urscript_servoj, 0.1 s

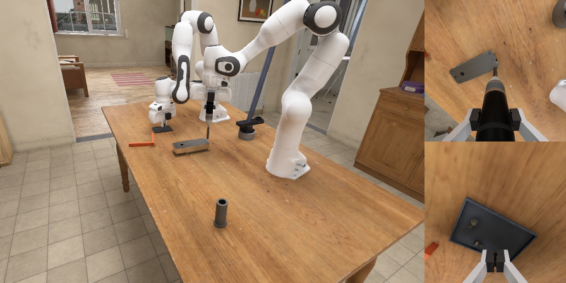R joints 22 16 -6 158 28 6 53, 424 -291 37, 0 3 -100, -89 -45 -2, 3. L joints 41 -20 12 153 5 47 -69, 301 49 249, 1 0 -100, -89 46 -1, 37. Camera 879 1028 630, -47 -76 -45, -87 50 6
servoj([0.3913, 0.2728, -0.1028, 2.7609, 0.4820, 0.1108, 0.9182]) # right
rq_move(247) # right
servoj([0.7128, -0.3568, 0.2053, 2.6760, 0.0911, 0.8156, -1.2053]) # left
rq_move(137) # left

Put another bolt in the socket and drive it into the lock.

servoj([0.2795, 0.1990, 0.0255, 2.7332, 0.6286, 0.2101, 0.8290]) # right
rq_move(254) # right
servoj([0.7129, -0.3593, 0.2052, 2.6748, 0.0910, 0.8190, -1.2052]) # left
rq_move(169) # left
